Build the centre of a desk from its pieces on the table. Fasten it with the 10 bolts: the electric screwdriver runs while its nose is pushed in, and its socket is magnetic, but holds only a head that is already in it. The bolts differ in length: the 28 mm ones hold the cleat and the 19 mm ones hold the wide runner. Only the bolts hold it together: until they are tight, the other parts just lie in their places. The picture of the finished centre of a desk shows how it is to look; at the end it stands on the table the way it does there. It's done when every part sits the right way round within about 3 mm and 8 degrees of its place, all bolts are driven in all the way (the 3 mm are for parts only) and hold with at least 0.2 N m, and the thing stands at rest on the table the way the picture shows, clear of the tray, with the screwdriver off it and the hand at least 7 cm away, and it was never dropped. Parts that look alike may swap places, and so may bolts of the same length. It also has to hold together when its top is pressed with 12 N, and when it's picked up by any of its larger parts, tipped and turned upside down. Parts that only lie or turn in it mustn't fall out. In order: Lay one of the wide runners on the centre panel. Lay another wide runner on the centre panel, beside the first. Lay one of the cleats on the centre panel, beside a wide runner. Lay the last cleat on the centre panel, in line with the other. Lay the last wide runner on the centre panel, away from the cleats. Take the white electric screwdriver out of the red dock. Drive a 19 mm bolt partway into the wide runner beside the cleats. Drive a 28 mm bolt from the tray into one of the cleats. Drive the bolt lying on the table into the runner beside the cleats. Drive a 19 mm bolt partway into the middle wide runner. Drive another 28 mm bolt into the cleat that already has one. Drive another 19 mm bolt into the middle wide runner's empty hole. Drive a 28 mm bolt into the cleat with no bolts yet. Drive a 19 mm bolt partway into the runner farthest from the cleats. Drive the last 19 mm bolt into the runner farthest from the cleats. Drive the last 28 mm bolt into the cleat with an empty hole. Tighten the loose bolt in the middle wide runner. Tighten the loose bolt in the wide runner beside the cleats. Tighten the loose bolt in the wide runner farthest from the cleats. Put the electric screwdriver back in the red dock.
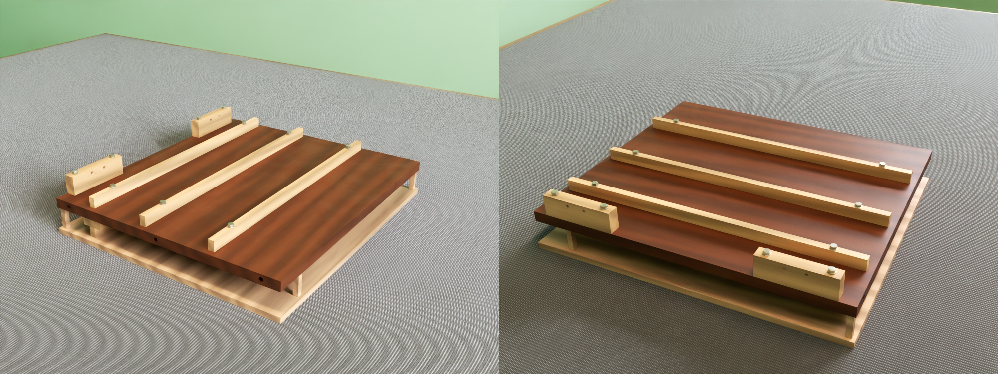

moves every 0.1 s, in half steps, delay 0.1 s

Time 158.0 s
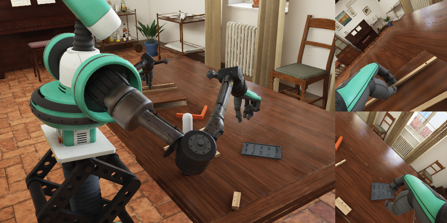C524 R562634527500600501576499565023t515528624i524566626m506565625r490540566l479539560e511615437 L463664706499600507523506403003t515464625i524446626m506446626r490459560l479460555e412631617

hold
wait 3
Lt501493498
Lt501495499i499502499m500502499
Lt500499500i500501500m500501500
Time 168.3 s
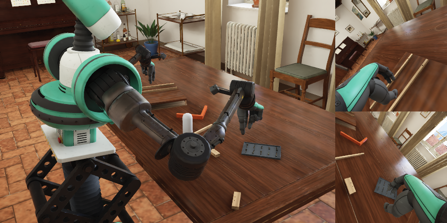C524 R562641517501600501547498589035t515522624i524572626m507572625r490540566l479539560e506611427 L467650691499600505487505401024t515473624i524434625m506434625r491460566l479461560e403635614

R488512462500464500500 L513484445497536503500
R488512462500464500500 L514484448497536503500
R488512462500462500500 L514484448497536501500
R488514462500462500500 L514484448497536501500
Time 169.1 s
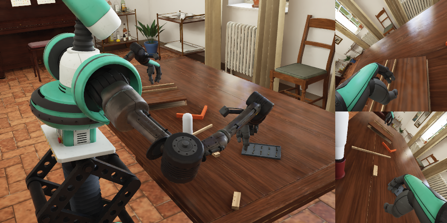C524 R557648500501600502490498599036t515522624i524572626m507573625r490540566l479539560e502608420 L474644666498600503436501423024t515473624i524434625m506434625r491460566l479461560e395638611

R485514465500464500500 L519504447498536499500
R486512463500462500500 L519506445496536499500
R486510461497462501500 L518504443496536499500
R488512462497462501500 L518504445496536499500
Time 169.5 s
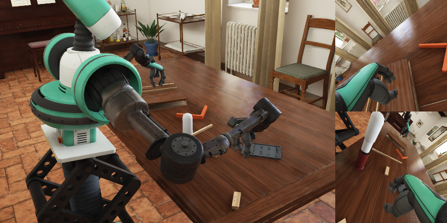C524 R554651493501600502463499593036t515522624i524572626m507573625r490540566l479539560e502608419 L478645655499600502418500442024t515473624i524434625m506434625r491460566l479461560e393639609

R488514462500462500500 L517504451496532499500
R487514464500464500500 L517502457496526499500
R487514464497464501500 L513500469498518499500
R486514461497462501500 L507500481500512500500
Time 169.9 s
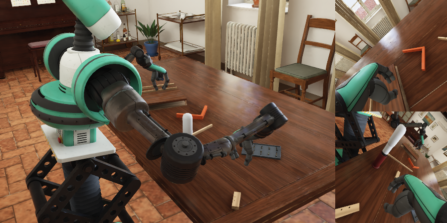C524 R552653486501600502442499582036t515522624i524572626m507573625r490540566l479539560e502608420 L482646645500600500408500460024t515473624i524434625m506434625r491460566l479461560e393639609

R486512463500462500500 L503500491
R486512463500462500500
R487512464498464499500
R489514464498464499500
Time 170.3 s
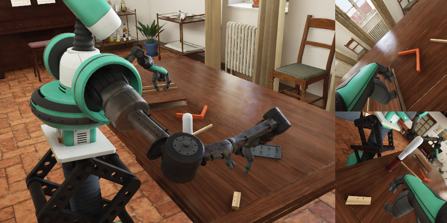C524 R549656478501600502422500563036t515522624i524572626m507573625r490540566l479539560e502608420 L483646643500600500406500465024t515473624i524434625m506434625r491460566l479461560e393639609

R489516466497464501500
R490518469497464501500
R490522473500470500500
R493526478500478500500
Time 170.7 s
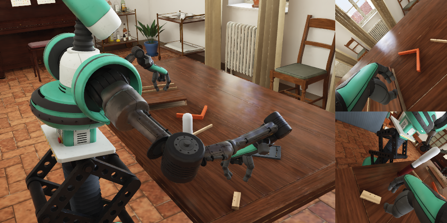C524 R547660470501600501408500540036t515522624i524572626m507573625r490540566l479539560e502608420 L483646643500600500406500465024t515473624i524434625m506434625r491460566l479461560e393639609

R493530483498488499500
R497530490498494499500
R499524496
R500516500
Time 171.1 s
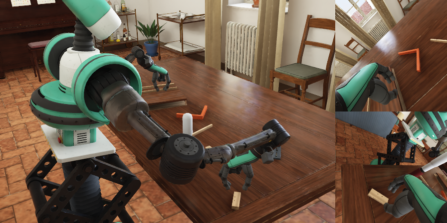C524 R546666467501600500404501529036t515522624i524572626m507573625r490540566l479539560e502609420 L483646643500600500406500465024t515473624i524434625m506434625r491460566l479461560e393639609

R500508500
hold
hold
hold
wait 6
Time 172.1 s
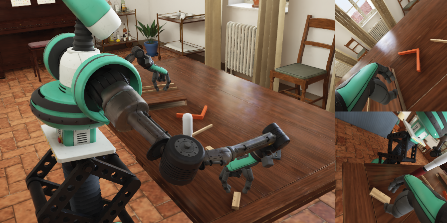C524 R546668467501600500404501529036t515522624i524572626m507573625r490540566l479539560e502609421 L483646643500600500406500465024t515473624i524434625m506434625r491460566l479461560e393639609

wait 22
R500500500
R502504501
R503506499
R503508497
R503510497
R503510499
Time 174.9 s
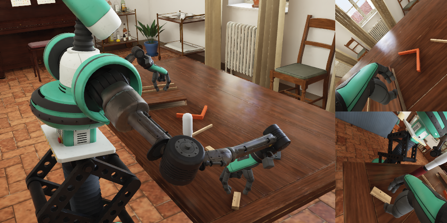C524 R547669466501600500404501529036t515522624i524572626m507573625r490540566l479539560e502610421 L483646643500600500406500465024t515473624i524434625m506434625r491460566l479461560e393639609

R500510500
R500512500
R498512499
R498512499
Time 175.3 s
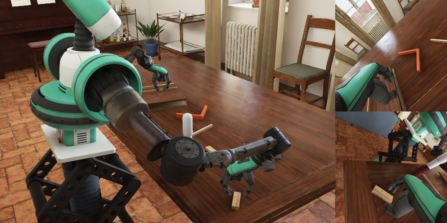C524 R547672466501600500404501529036t515522624i524572626m507573625r490540566l479539560e502611422 L483646643500600500406500465024t515473624i524434625m506434625r491460566l479461560e393639609

R498510499
R498508499
R500506500
R500500500
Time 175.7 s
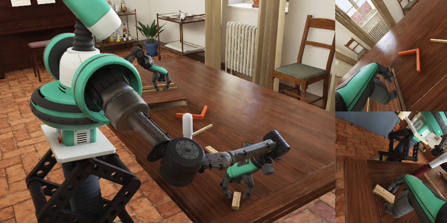C524 R547674466501600500404501529036t515522624i524572625m507573625r490540566l479539560e502612422 L483646643500600500406500465024t515473624i524434625m506434625r491460566l479461560e393639609

hold
hold
hold
hold
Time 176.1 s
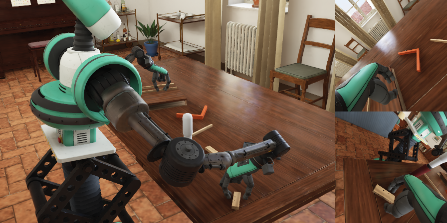C524 R547674466501600500404501529036t515522624i524572626m507573625r490540566l479539560e502612422 L483646643500600500406500465024t515473624i524434625m506434625r491460566l479461560e393639609

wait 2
R500498500
Ri499500499
R499498502t500506500i500494500m500495500
R499498502i500495500
Ri500496500m500495500
Rt500504500i500495500m500495500
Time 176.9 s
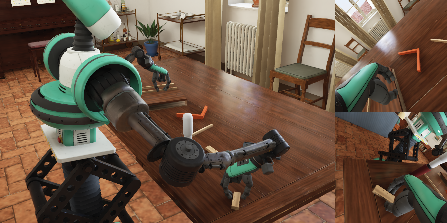C524 R547674466501600500404501529027t515527624i524568625m507568625r490540566l479539560e502612422 L483646643500600500406500465024t515473624i524434625m506434625r491460566l479461560e393639609

Rt500504500i500495500m500495500
Rt500504500i500495500m500495500
Rt500502500i500494500m500495500
Rt500503499i500498499m500499499
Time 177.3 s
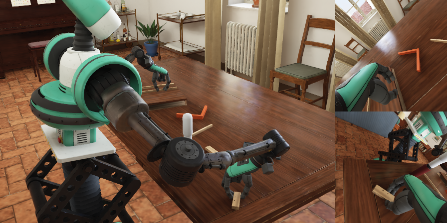C524 R547673466501600500404501529019t515529625i524563626m507563626r490540566l479539560e502612422 L483646643500600500406500465024t515473624i524434625m506434625r491460566l479461560e393639609

Rt501508497i499498498m500498498r500500497l500500498
Ri499499499l501500497
Rt501509498i499496499m499496499r500500497
Rt500507499r500500497l501501497
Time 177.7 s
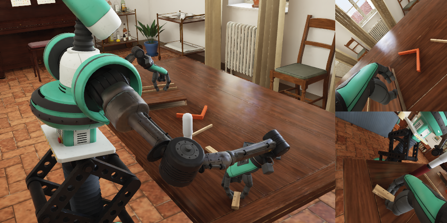C524 R547674466501600500404501529018t515531624i524564625m507563625r490540563l479539557e502612422 L483646643500600500406500465024t515473624i524434625m506434625r491460566l479461560e393639609

Rr500500497
Rr500500497l500500498
Rr500501497l500500498
hold
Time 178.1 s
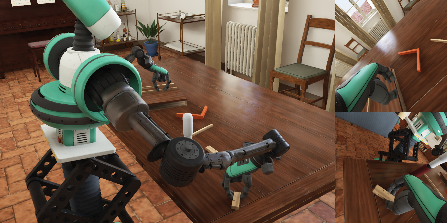C524 R547674466501600500404501529018t515530624i523563625m506563625r490540560l479540554e502612422 L483646643500600500406500465024t515473624i524434625m506434625r491460566l479461560e393639609

Rl500501498
Rr500501499
Rl500501499
Rr500501499
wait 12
Rt500508498
hold
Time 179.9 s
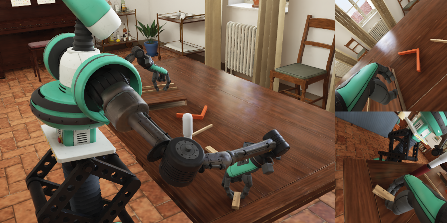C524 R547674466501600500404501529018t515530624i523563625m506563625r490542557l478541552e502612422 L483646643500600500406500465024t515473624i524434625m506434625r491460566l479461560e393639609

hold
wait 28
R500496500 L501500498
R500490500 L505498493498496499500
R499480502502500501500 L512494485494494498500m500501500
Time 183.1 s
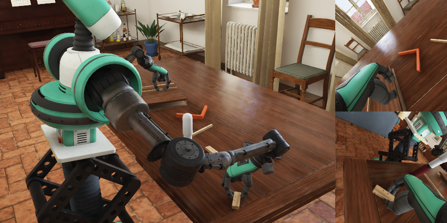C524 R547673466501600500404501529018t514530624i523563625m506563625r490542557l478541552e502612422 L483646643500600500406500465024t515473624i524434625m506434625r491460566l479461560e393639609

R499466508504502501500e503480491 L523490472488488498500t500495499i499502500m500503499r500500499l500500499
R500456519506504500500 L531488460482482496500t501493499i499503500m500503499r500500498l500500498
R501454539515510501500e504482495 L541488451479478495500t500496500i500501500m500501500
R503456558521514501500 L547488445477476494500t500503501i500498500m500498501r499500500l501500500
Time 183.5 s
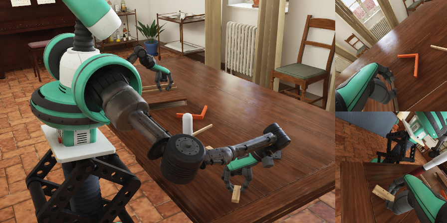C524 R546667469501600503405500530018t514530624i523563625m506563625r490542557l478541552e502609420 L487644637502600492410498457018t515469623i523436625m506437624r491460565l478461559e398641607

R505460576527518501500 L550488443475474493500t499506501i501497500m500496501r500500502l500500501
R506466589531520503500 L549488445475474493500t500506500i500497500m500496500r500500502
R509470594534522501500 L549486445475474493500t500504500l500500501
R509472594534522501500 L550486443477474494500
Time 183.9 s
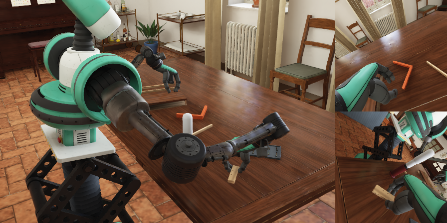C524 R547658484501598521409492541017t514530624i523563625m506563625r490542557l478541552e503610422 L498641625510596475419493442024t515472624i524433625m506433625r490460566l478461559e408643602

R506472596532522501500 L548486443477474494500i500499500
R506472598532522501500 L545486444475474493500
R506472598534522501500 L545484446475474493500e534500482
R506472596534522501500e496530522 L545484446475474493500e523494502
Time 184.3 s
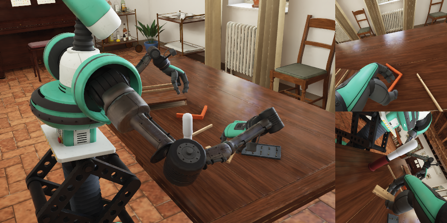C524 R549652505505591542417481552017t514530624i523562625m506563625r490542557l478541552e503616427 L509638612520590462431485429028t515474624i523432625m506432625r490460566l479461560e418644595

R505474593534522501500 L547486445477474494500e518490509
R505476593534522499500 L546488442475474493500e520490503
R504478595534522499500 L546486442475474493500e524492494
R504480595534524501500 L544484441475474493500e525492494
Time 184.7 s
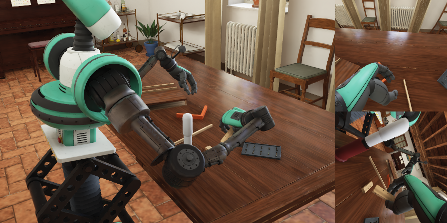C524 R550646526512579561426466558017t514530624i523562625m506563625r490542557l478541552e503623433 L519635600533581451445474421028t515474624i523432625m506432625r490460566l479461560e423643596

R504480595532524501500 L545482440475474493500e525488501
R504478597532522501500 L547488440477474494500e526486505
R501476598532522499500 L547492447481478493500e524482509
R502476596532522499500 L542498453485484495500e521482512
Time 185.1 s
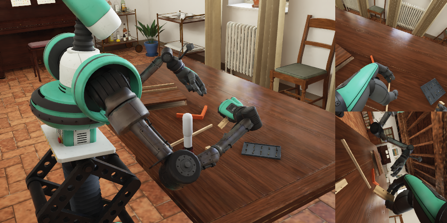C524 R552641547522563574436452560017t514530624i523562625m506563625r490542557l478541552e500632442 L530632587546570446459462417028t515474624i523432625m506432625r490460566l479461560e428640595

R501476587530520500500 L534504465489490496500e515484516
R502478573525518501500 L523510478e509486516
R501484551519514500500 L513510488498498499500
R499488532513510498500 L507504492
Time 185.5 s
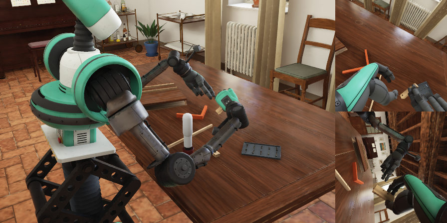C524 R553636565532547582445439557017t514530624i523562625m506563625r490542557l478541552e497639454 L538633579552564444465457417028t515474624i523432625m506432625r490460566l479461560e432637598

R499496515 L502502494
R499498504
hold
Rm501496498
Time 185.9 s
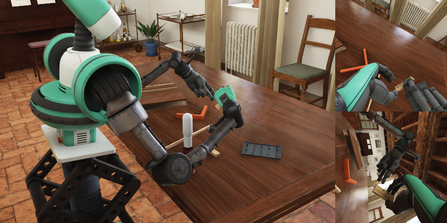C524 R553634569536542583447436556017t514530624i523562625m506563625r490542557l478541552e495641457 L539633578553564445466456417028t515474624i523432625m506432625r490460566l479461560e432637598

hold
hold
hold
Rm499496499
hold
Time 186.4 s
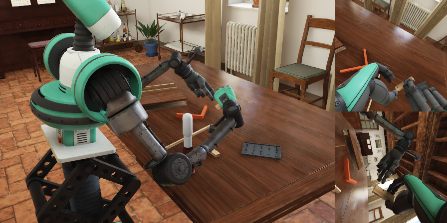C524 R553634569536542583447436556017t514530624i523562625m507563625r490542557l478541552e495641457 L539633578553564444466456417028t515474624i523432625m506432625r490460566l479461560e432637598

hold
hold
hold
Rt501508498
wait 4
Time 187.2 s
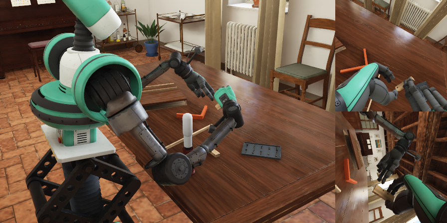C524 R553634569536542583447436556017t514530624i523562625m506563625r490542557l478541552e495641457 L539633578553564444466456417028t515474624i523432625m506432625r490460566l479461560e432637598

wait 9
L500500500t500499500i500501500
L506506496498498499500t500497500m500501500r500500499
Ri500497499 L512514491t500495500i500502500m500502500r500500497l500500497
L521520484498498499500t500494499i500502500m500503499l501500497e506496502
L526522480498496499500t500495499i500503500m500504499r500500497e509488510
